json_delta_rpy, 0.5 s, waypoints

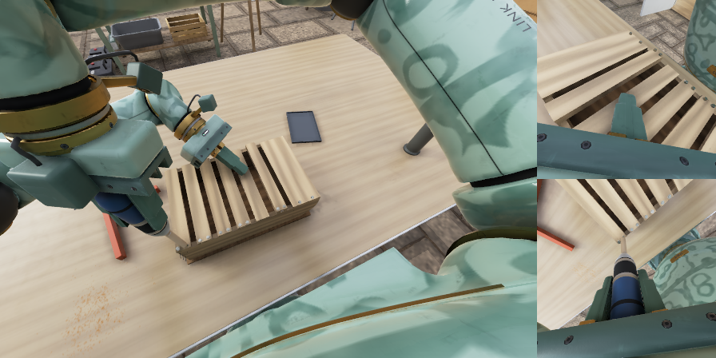R 340 77 236, -18 10 -98, -49 -87 0, 32. L 460 -79 96, -63 -53 -57, -64 77 0, 0. Base. Head -24 57. Camera 193 -28 460, 50 -22 -84, -41 -91 0

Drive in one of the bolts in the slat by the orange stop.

{"right": {"position": {"x": 1.8, "y": -0.8, "z": -6.0}, "rotation": {"roll": 0.1, "pitch": 0.4, "yaw": -0.5}, "grip": 0.20}, "left": {"position": {"x": -0.3, "y": 0.3, "z": -6.0}, "rotation": {"roll": 0.8, "pitch": -0.4, "yaw": 0.4}}, "base": {"forward": 0.0, "left": 0.6, "turn_left": 0.0}, "head": {"pan": 0.1, "tilt": 0.0}}
